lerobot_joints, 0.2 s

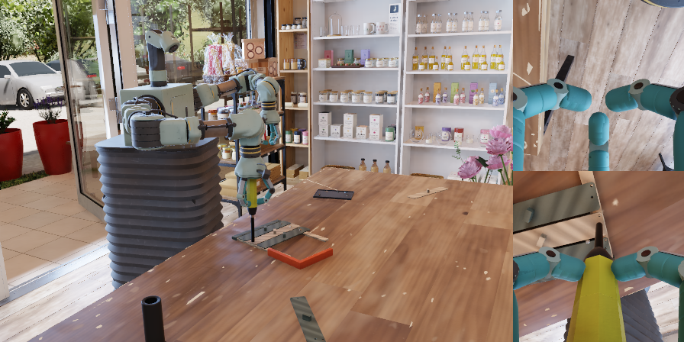R joints 91 61 -92 99 -123 108 -12, 478 -370 130, -2 1 -100, -97 -25 1, 25, tips 0 -20 131, 18 10 131, -18 12 131. L joints 111 64 -107 129 -114 103 -121, 368 297 173, 1 -1 -100, -88 -47 0, 15, tips 0 15 132, 13 -8 133, -14 -8 133. Torso joints 303. Base. Camera 879 -1699 592, -27 93 -25, 96 27 -3
{"right_j1.pos": 91.0, "right_j2.pos": 61.0, "right_j3.pos": -91.8, "right_j4.pos": 98.6, "right_j5.pos": -123.0, "right_j6.pos": 108.2, "right_j7.pos": -11.8, "right_grip.pos": 18, "right_thumb_x.pos": 0.0, "right_thumb_y.pos": -20.4, "right_thumb_z.pos": 131.0, "right_index_x.pos": 17.9, "right_index_y.pos": 9.8, "right_index_z.pos": 130.7, "right_middle_x.pos": -17.5, "right_middle_y.pos": 11.7, "right_middle_z.pos": 130.7, "left_j1.pos": 110.7, "left_j2.pos": 63.9, "left_j3.pos": -106.6, "left_j4.pos": 129.4, "left_j5.pos": -114.1, "left_j6.pos": 103.4, "left_j7.pos": -120.5, "left_grip.pos": 10, "left_thumb_x.pos": 0.0, "left_thumb_y.pos": 15.3, "left_thumb_z.pos": 132.3, "left_index_x.pos": 13.4, "left_index_y.pos": -7.6, "left_index_z.pos": 132.6, "left_middle_x.pos": -13.7, "left_middle_y.pos": -7.6, "left_middle_z.pos": 132.9, "t1.pos": 303.3, "forward.pos": 0.0, "left.pos": 0.0, "turn_left.pos": 0.0}

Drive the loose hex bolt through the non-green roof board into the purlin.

{"right_j1.pos": 89.0, "right_j2.pos": 61.0, "right_j3.pos": -91.9, "right_j4.pos": 98.2, "right_j5.pos": -122.8, "right_j6.pos": 106.2, "right_j7.pos": -11.3, "right_grip.pos": 7, "right_thumb_x.pos": 0.0, "right_thumb_y.pos": -7.4, "right_thumb_z.pos": 123.5, "right_index_x.pos": -0.7, "right_index_y.pos": -0.7, "right_index_z.pos": 117.6, "right_middle_x.pos": 1.0, "right_middle_y.pos": -0.7, "right_middle_z.pos": 117.5, "left_j1.pos": 110.6, "left_j2.pos": 63.6, "left_j3.pos": -106.5, "left_j4.pos": 129.1, "left_j5.pos": -114.0, "left_j6.pos": 103.5, "left_j7.pos": -120.5, "left_grip.pos": 10, "left_thumb_x.pos": 0.0, "left_thumb_y.pos": 15.3, "left_thumb_z.pos": 132.3, "left_index_x.pos": 13.4, "left_index_y.pos": -7.6, "left_index_z.pos": 132.6, "left_middle_x.pos": -13.7, "left_middle_y.pos": -7.6, "left_middle_z.pos": 132.9, "t1.pos": 302.7, "forward.pos": 0.0, "left.pos": 0.0, "turn_left.pos": 0.0}
